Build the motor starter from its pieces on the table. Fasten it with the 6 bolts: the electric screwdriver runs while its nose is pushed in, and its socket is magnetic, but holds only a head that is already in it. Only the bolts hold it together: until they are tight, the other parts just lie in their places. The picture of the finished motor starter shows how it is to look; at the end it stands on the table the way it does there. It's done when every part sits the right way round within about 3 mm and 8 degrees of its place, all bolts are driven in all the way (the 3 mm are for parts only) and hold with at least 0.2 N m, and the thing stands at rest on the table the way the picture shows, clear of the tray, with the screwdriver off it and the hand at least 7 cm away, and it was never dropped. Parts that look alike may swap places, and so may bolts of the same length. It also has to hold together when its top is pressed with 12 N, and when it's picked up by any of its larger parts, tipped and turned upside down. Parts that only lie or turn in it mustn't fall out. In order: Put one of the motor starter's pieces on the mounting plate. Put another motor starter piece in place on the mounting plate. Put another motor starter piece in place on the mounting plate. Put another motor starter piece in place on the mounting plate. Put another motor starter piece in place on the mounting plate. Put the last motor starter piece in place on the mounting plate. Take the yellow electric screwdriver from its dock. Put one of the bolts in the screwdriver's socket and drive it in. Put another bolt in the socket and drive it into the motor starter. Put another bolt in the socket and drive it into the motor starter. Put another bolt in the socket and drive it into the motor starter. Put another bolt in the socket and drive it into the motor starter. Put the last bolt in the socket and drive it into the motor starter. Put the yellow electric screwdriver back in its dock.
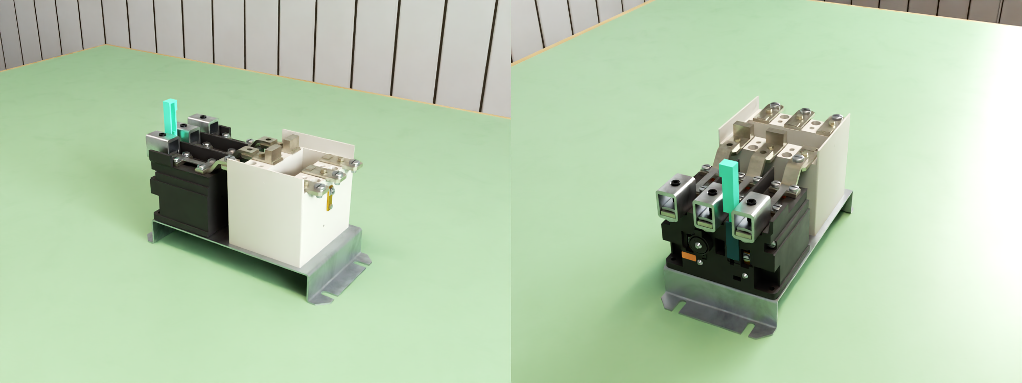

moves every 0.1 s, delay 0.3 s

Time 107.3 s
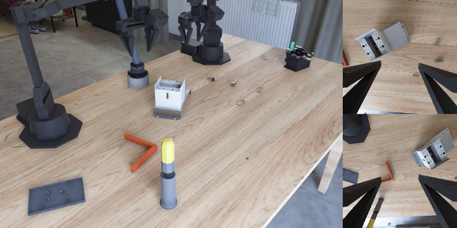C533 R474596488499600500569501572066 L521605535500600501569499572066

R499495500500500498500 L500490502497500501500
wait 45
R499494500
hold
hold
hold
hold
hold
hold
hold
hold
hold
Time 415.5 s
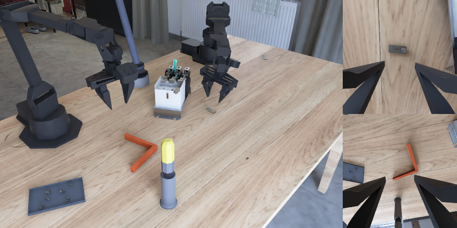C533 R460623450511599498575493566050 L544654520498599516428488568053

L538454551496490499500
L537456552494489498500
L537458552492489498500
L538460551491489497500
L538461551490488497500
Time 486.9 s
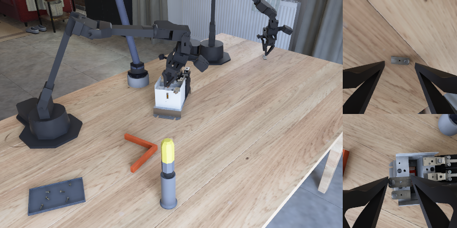C533 R495635509472595517520489597039 L625659646502599515510485598053

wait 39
R500497502
hold
hold
hold
hold
hold
hold
hold
hold
hold
hold
hold
hold
L501499501
hold
hold
hold
hold
hold
hold
hold
hold
hold
hold
hold
hold
hold
hold
hold
hold
hold
hold
R500497501501500499500 L501500501
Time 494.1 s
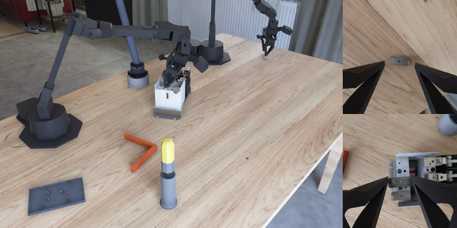C533 R495635509471594517520489597039 L625660646501599515510485598053

R501500501 L501502502
R501503500501500500500 L501505502500500500497
R501506500 L501508503500500500507
R500507500501501501500 L501510503
R500506500501501501500 L501510503
R500504500 L500508502500501500500
L500505502
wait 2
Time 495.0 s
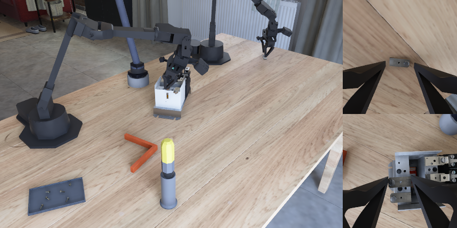C533 R495638509470594517521489597039 L625662647501599515510485598050

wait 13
R501498500
hold
hold
hold
hold
hold
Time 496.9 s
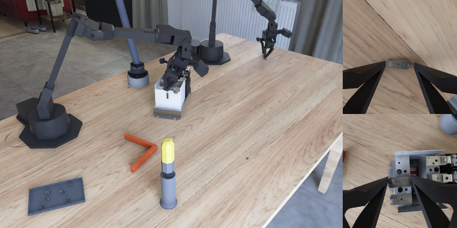C533 R495639509470594517521489597039 L625663647501599515511485598050

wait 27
R501498500 L501501500
R501499500 L502504499
R501501500 L502506499
R500502499 L501507499
R500502499 L501507499
R500502499 L501506499
R499498500
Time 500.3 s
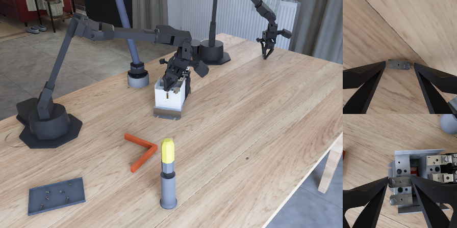C533 R495639509470594517521489597039 L625665647501599515511485598050

R496495501 L500503500
R495493501
R495492501 L500502500500500499460
R496492501 L500502500500500499460
L500502501500500500460
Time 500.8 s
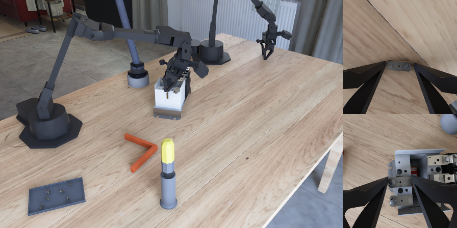C533 R495640509470594518521488597039 L625666647501599515511485598050

L500502504501500500490
L500502504501500500490
L500502504501500500490
hold
hold
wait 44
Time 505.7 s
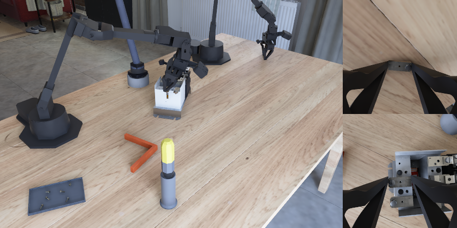C533 R495640509470594518521488597039 L625666646502599514511486598039

hold
hold
hold
hold
hold
R496492502500500499514
R496492502500500499511
R497491502
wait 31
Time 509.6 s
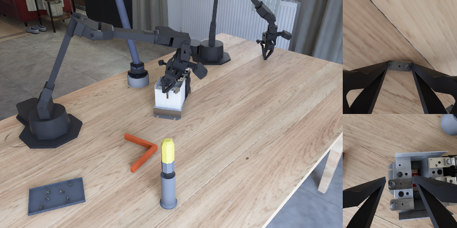C533 R494640509469593518521489597050 L625666646502599514511486598039

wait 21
R500489501
R502486500
R503481498501500497500
R503469494501501495500
R502458490501502493500
R495454481500504493500
R487453473499506493500
R480459462498510493500
R474468454497512492500
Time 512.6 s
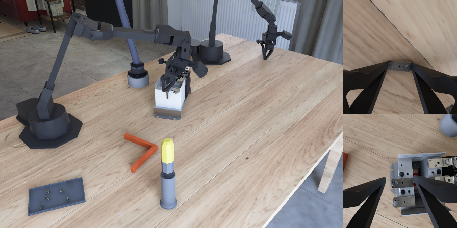C533 R493636507469593518522489597050 L625666646502599514511486598039

R471474449496514491500
R469477447496515489500
R468479446495515488500
R467481445494516487500
R467483444493516486500
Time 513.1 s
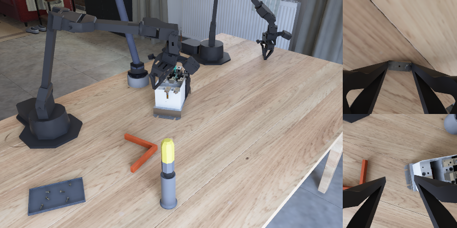C533 R485628491476595518535491593050 L625666646502599514511486598039

R466484443492516486500
R466484444491517485500
R465484445489517484500
R466484449488517484500
R467485454488516485500
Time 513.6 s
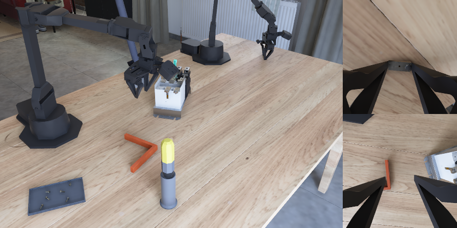C533 R474626472491599514552493585050 L625666646502599514511486598039

R473486462490513487500
R479488471492510490500
R487490481494506492500
hold
R498493495498501496500
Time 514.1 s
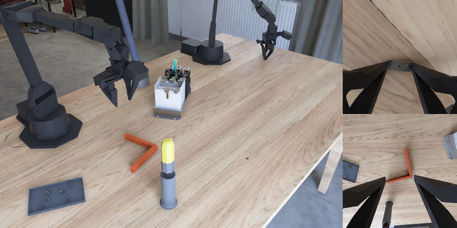C533 R461623453509600500568494573050 L625666646502599514511486598039

R501495497
R501495498499500498500
hold
hold
hold
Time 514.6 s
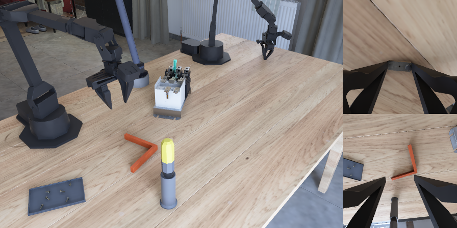C533 R460623450511599498569494572050 L625666646502599514511486598039

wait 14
L503495503500499499500
L507486502500499497500
L508477499499500496500
L508469493499501496500
L504464483499504498500
L499465472500507501500
L491472461501510505500
L483480452501513508500
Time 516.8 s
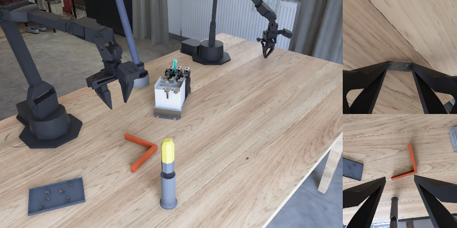C533 R460623450511599498569494572050 L626663646501599514511486598039

L477484445502515510500
L473486441502517511500
L471487439503518511500
L469489438504518511500
L469491438504518510500
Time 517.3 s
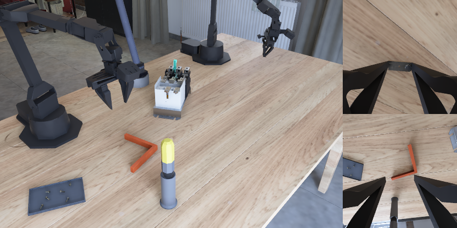C533 R460623450511599498569494572050 L619656630492598517527486595039

L468492440505519509500
L468494441504519507500
L467497441504519506500
L466499441504519505500
L466499441504519504500
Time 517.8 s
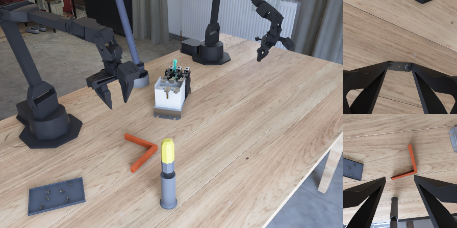C533 R460623450511599498569494572050 L606653606482595527554486583039

L465499440503518503500
L463499439502518501500
L461499439501518500500
L460498439501517499500
L459498440500517498500
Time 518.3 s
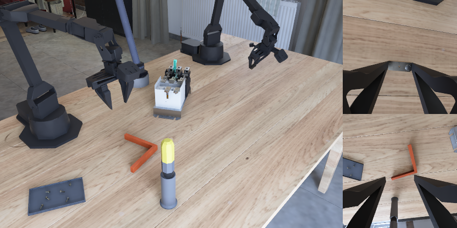C533 R460623450511599498569494572050 L593653584485592536573486567039

L457497442498516497500
L457496444496516496500
L459494444495515495500
L460493443494514495500
L461494440492513495500
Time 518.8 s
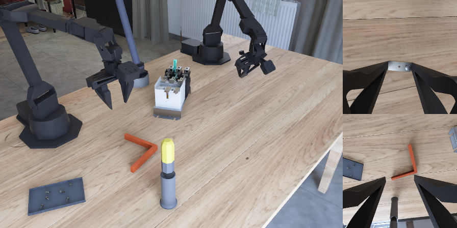C533 R460623450511599498569494572050 L579654564494592539585484551039

L459494440490512495500
L457492441489511495500
L455491442487510495500
L455491443486510495500
L455492445485509495500
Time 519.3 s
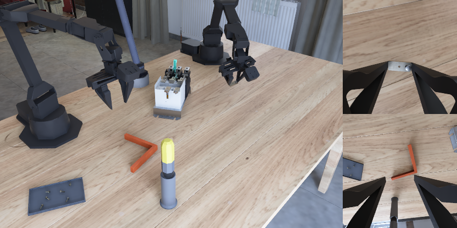C533 R460623450511599498569494572050 L564653542506595531591482536039

L456493447484509496500
L461496453485508497500
L467500460486507498500
L476507470489505498500
L484513480
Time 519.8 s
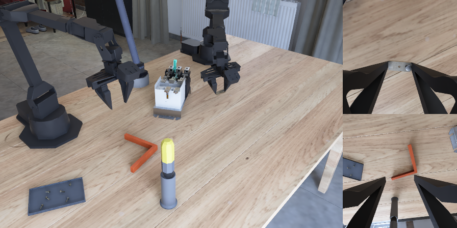C533 R460623450511599498569494572050 L547652522515598514594482528039

L491514487
L497510492
L500504494
hold
L501498497
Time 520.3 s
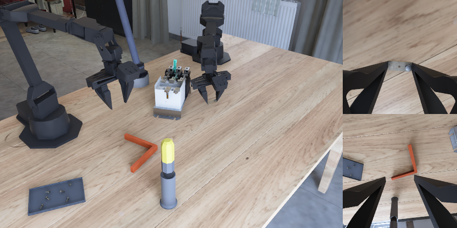C533 R460623450511599498570494572050 L540659513518598504595482524039

hold
hold
hold
hold
hold
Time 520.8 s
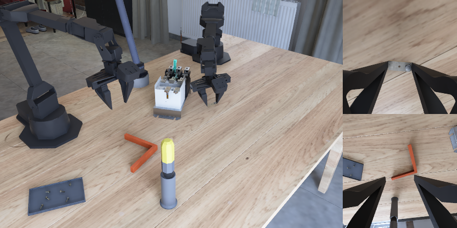C533 R460623450511599498570494572050 L540660512518598503595482524039

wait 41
L500494497
L499495495497500501500
L499497493
L499500492
L500503491497499502500
L500503490
L500502491
